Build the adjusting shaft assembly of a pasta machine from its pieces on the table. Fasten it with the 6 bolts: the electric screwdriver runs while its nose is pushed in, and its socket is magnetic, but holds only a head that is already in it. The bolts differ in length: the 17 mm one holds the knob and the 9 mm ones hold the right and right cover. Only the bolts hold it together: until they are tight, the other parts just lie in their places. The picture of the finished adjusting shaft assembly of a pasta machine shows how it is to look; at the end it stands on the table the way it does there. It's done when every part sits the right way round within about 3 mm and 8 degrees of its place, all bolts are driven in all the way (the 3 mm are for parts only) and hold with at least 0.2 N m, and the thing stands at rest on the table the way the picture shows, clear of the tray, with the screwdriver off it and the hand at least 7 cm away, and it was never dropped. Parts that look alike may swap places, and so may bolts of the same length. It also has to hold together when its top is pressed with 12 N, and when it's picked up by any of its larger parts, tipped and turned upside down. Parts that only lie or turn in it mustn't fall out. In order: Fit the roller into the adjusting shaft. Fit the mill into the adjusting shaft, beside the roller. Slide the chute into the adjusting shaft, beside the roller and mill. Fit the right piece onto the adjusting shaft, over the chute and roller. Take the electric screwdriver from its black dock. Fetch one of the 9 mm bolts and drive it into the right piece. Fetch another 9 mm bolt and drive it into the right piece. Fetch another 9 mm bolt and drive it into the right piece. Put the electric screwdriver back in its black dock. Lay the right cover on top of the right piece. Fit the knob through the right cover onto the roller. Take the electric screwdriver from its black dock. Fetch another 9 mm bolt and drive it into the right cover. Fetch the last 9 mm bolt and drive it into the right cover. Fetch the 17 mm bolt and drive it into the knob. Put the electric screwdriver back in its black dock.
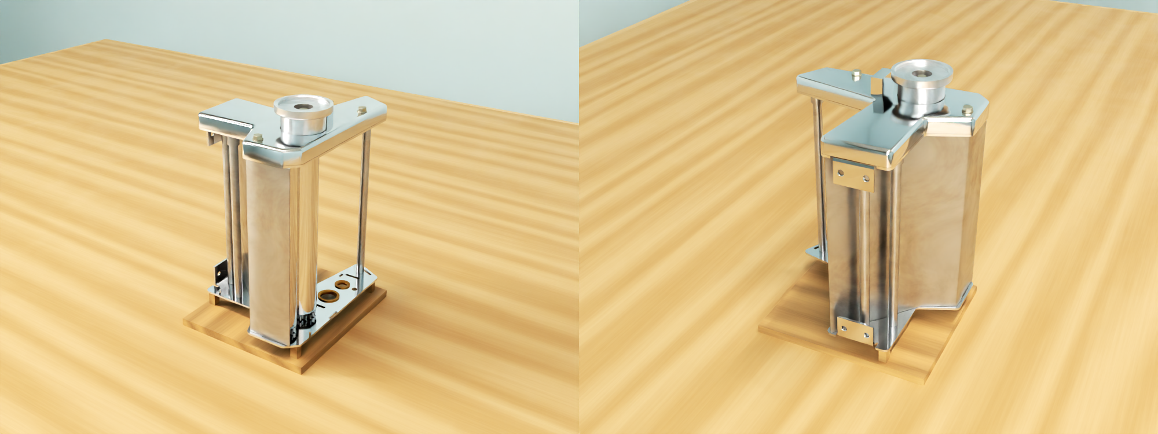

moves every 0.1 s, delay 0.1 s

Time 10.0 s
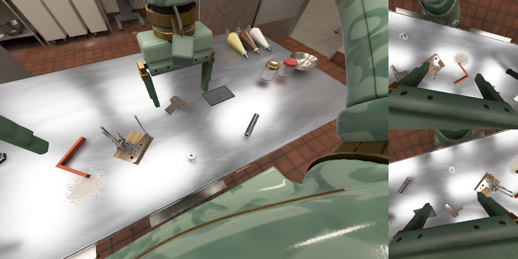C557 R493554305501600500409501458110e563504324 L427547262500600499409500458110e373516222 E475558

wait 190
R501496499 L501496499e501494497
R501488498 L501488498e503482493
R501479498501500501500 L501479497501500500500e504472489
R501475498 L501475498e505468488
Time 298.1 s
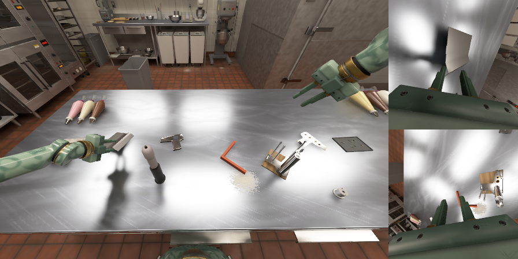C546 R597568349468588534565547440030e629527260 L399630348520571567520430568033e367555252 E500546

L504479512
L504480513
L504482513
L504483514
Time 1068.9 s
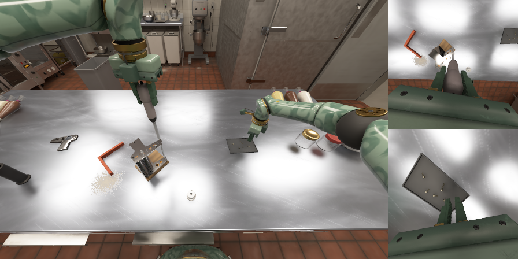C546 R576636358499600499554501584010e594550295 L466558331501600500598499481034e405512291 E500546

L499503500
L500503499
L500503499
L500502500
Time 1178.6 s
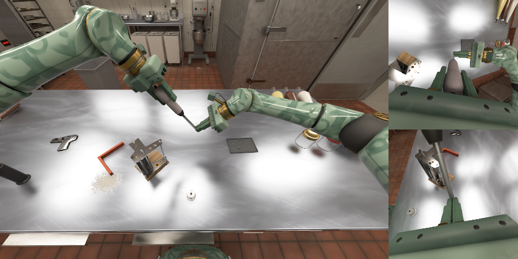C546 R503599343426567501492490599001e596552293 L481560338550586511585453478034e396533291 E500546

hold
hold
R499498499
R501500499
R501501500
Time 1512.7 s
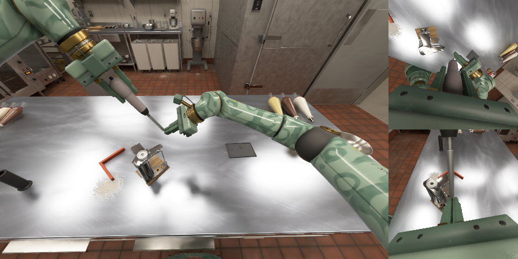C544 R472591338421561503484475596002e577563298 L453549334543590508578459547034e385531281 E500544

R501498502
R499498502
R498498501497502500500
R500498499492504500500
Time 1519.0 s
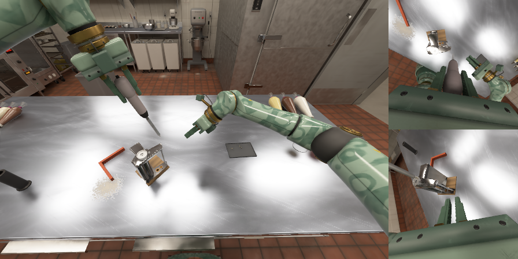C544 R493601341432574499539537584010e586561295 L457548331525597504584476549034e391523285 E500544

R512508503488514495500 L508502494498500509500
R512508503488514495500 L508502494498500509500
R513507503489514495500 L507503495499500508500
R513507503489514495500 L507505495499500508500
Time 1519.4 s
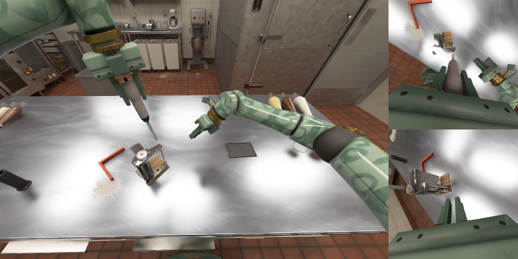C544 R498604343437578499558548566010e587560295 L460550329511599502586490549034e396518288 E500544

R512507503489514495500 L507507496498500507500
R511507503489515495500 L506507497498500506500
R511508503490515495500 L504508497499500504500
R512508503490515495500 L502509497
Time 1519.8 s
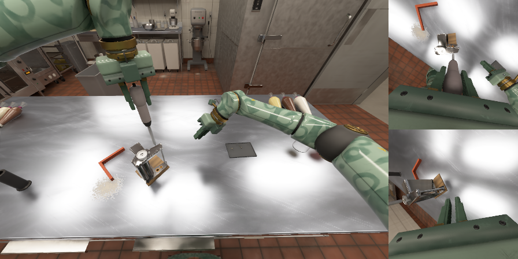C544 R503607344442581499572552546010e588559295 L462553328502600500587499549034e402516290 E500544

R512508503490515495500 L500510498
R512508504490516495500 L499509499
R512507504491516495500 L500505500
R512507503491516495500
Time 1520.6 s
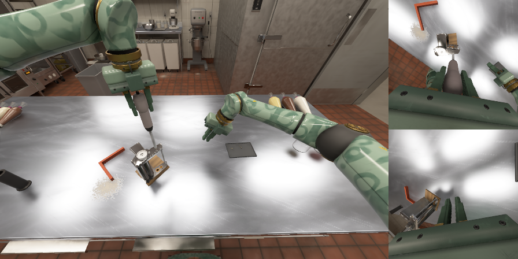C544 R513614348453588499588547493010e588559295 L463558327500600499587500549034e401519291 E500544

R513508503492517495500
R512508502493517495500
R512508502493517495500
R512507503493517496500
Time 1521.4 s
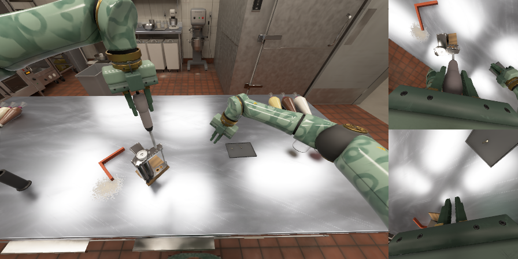C544 R525622351466594500575527439010e588559295 L463558327500600499587500549034e401519291 E500544

R512507503494517495500
R513507503495518495500
R512507503495518495500
R512507503495518495500
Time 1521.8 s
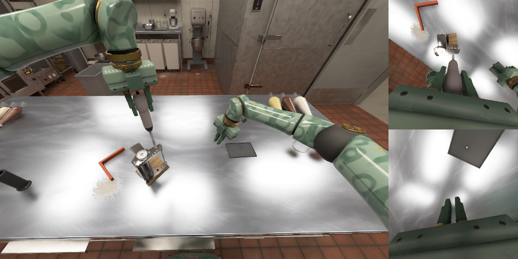C544 R530625352472596500558516420010e587559295 L463558327500600499587500549034e402519291 E500544

R512507504496517495500
R512507504496518496500
R512507503496518496500
R513507503497518495500
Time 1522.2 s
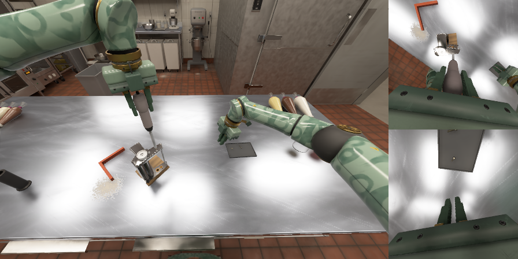C544 R535628354478598500535507407010e586560296 L463558327500600499587500549034e402519291 E500544

R513508503497518495500
R512508503497518495500
R512507503497518495500
R512506504498518495500
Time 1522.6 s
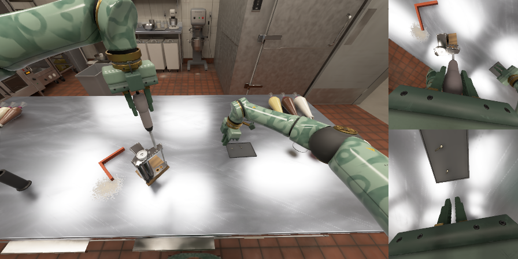C544 R540632356485599500510501400010e585561296 L463558327500600499587500549034e401519291 E500544

R512506505498518495500
R512507505499518496500
R513507504499519496500
R513507503499519495500
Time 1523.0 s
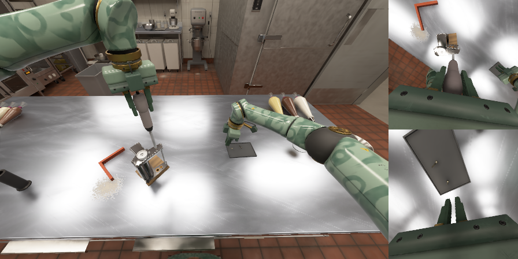C544 R545634357491600500486499401010e583562296 L463558327500600499587500549034e402519291 E500544

R512506503499518495500
R511507502500517496500
R510506502500515496500
R508504501500512497500
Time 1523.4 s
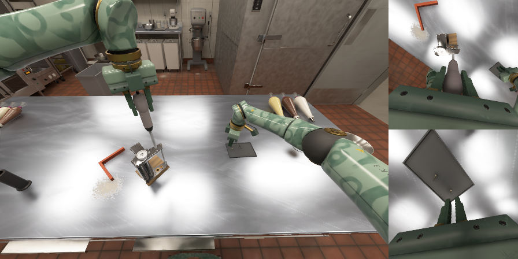C544 R551638359498600500457499410010e582563296 L463558327500600499587500549034e402519291 E500544

hold
R501500500
hold
hold
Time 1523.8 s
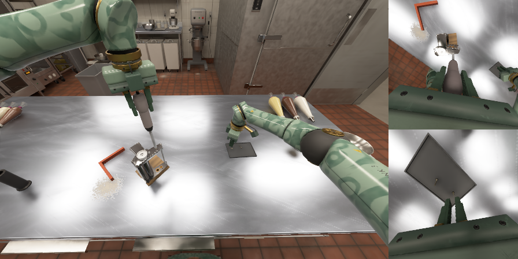C544 R552639359500600500450500413010e581564296 L463558327500600499587500549034e401519291 E500544

hold
hold
hold
hold
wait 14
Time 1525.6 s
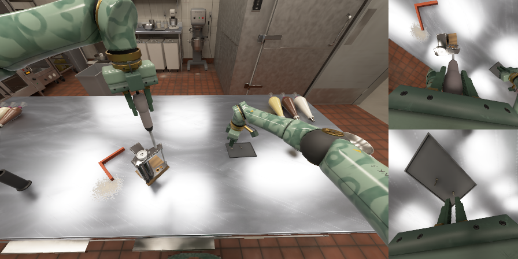C544 R552639359500600500451500413010e581564296 L463558327500600499587500549034e401519291 E500544

hold
hold
hold
hold
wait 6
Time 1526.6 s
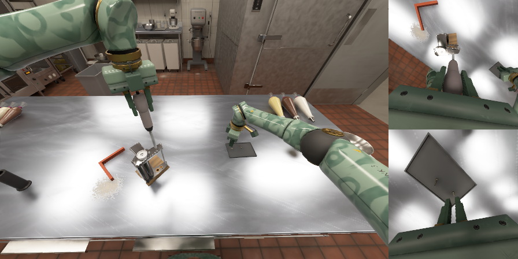C544 R552639359500600500451500413010e581564296 L463558327500600499587500549034e401519291 E500544

hold
hold
hold
hold
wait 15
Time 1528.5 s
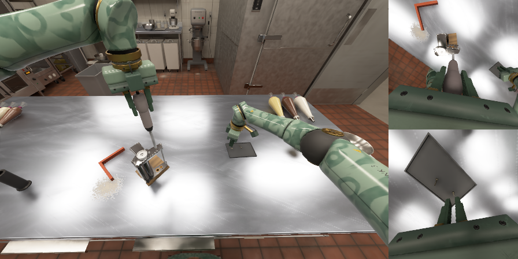C544 R552639359500600500451500413010e581564296 L463558327500600499587500549034e401519291 E500544

hold
hold
hold
hold
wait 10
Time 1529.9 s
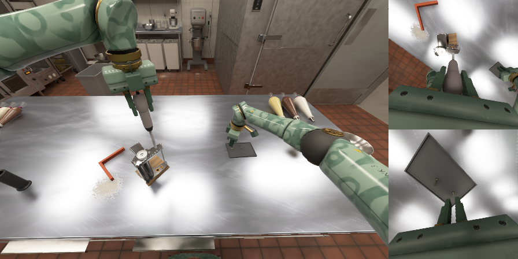C544 R552639359500600500451500413010e581564296 L463558327500600499587500549034e401519291 E500544

hold
hold
hold
hold
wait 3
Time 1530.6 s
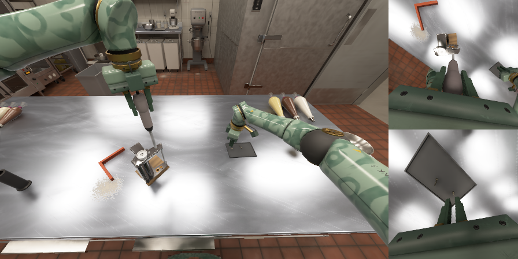C544 R552639359500600500451500413010e581564296 L463558327500600499587500549034e401519291 E500544

hold
hold
hold
hold
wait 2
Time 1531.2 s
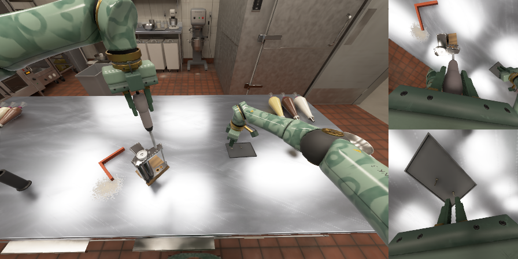C544 R552639359500600500451500413010e581564296 L463558327500600499587500549034e401519291 E500544

hold
hold
hold
hold
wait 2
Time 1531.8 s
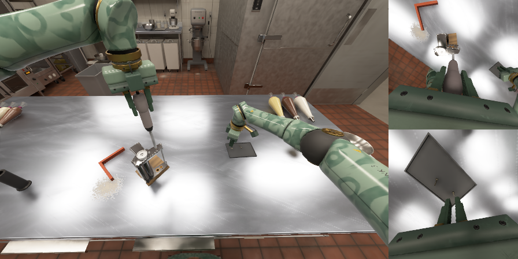C544 R552639359500600500451500413010e581564296 L463558327500600499587500549034e401519291 E500544

hold
hold
hold
hold
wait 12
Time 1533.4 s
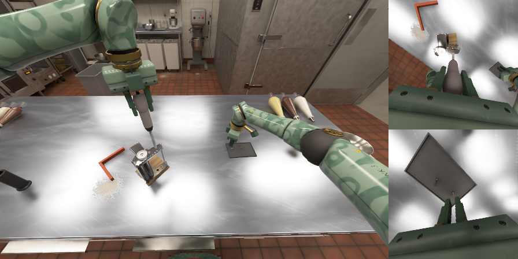C544 R552639359500600500451500413010e581564296 L463558327500600499587500549034e401519291 E500544

hold
hold
hold
hold
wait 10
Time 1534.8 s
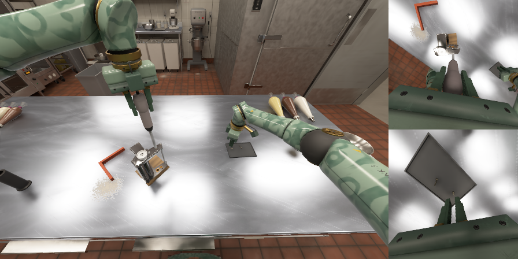C544 R552639359500600500451500413010e581564296 L463558327500600499587500549034e401519291 E500544

hold
hold
hold
hold
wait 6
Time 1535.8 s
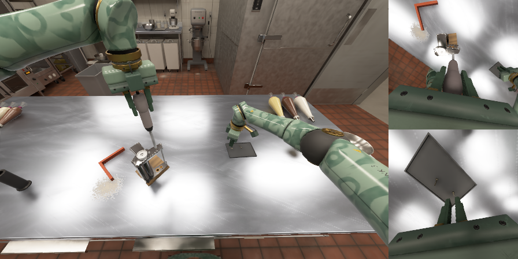C544 R552639359500600500451500413010e581564296 L463558327500600499587500549034e401519291 E500544

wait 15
L499500500
L499501500
L499502500
L500502500
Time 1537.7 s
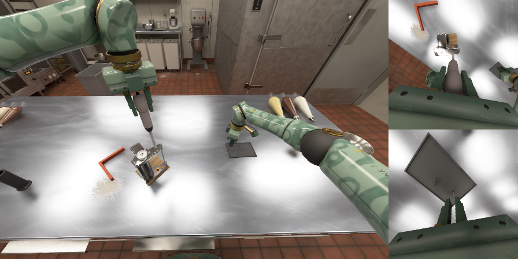C544 R552639359500600500451500413010e581564296 L462559327500600499587500549034e401519291 E500544

L500503499
L501502499
L501501499
L500501499
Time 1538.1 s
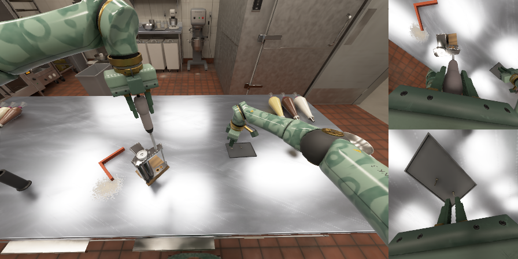C544 R552639359500600500451500413010e581564296 L463561327500600499587500549034e401520291 E500544

L500501499
L500501499
L501501499
L500501499
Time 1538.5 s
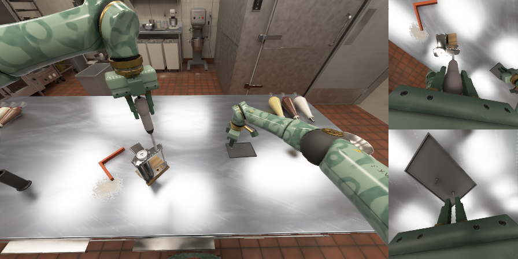C544 R552639359500600500451500413010e581564296 L463562327500600499587500549034e401521291 E500544

hold
hold
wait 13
L500500499
L500501500
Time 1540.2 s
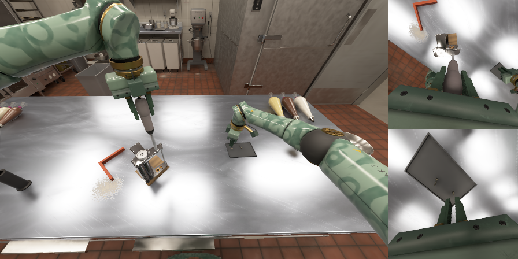C544 R552639359500600500451500413010e581564296 L463562327500600499587500549034e401521291 E500544

L500502500
L500502500
L500504500
L500504500
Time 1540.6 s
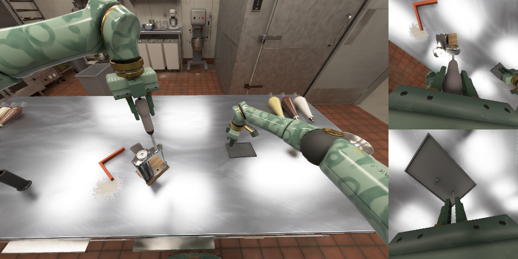C544 R552639359500600500451500413010e581564296 L462563328500600499587500549034e401521292 E500544

L500505500
L500505500
L499505500
hold
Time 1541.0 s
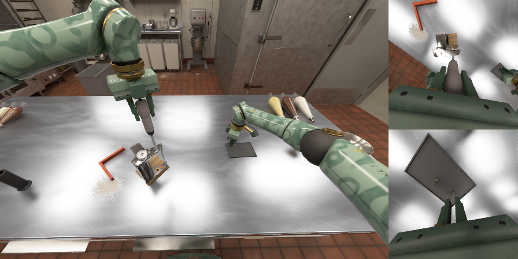C544 R552639359500600500451500413010e581564296 L462564328500600499587500549034e401522292 E500544

hold
hold
L500505500
hold
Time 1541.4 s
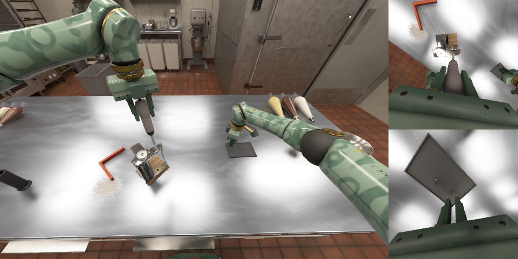C544 R552639359500600500451500413010e581564296 L462564328500600499587500549034e401522292 E500544

hold
L500505500
hold
hold
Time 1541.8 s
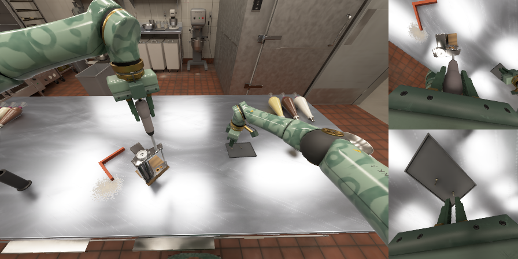C544 R552639360500600500451500413010e581564296 L462564328500600499587500550034e401522292 E500544

hold
L500505499
hold
L500505500
